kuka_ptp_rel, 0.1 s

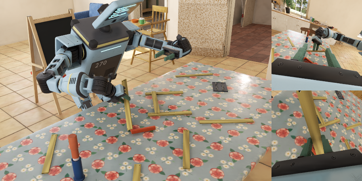R joints 105 56 -71 87 -55 73 -107, 554 -238 166, -2 75 -66, 76 44 48, 30. L joints 103 31 -56 84 -44 52 -54, 588 14 342, 0 -100 -8, -100 -1 7, 58. Torso joints 359. Base. Camera 1505 -1066 810, -65 62 -43, 70 71 -4

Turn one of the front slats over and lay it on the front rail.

R: PTP_REL {A1 -0.85, A2 -1.33, A3 1.01, A4 -0.51, A5 3.08, A6 -1.80, A7 3.34}
R: GRIP(0.0)
L: PTP_REL {A1 -0.50, A2 -1.43, A3 0.53, A4 -0.68, A5 0.00, A6 -0.66, A7 -1.45}
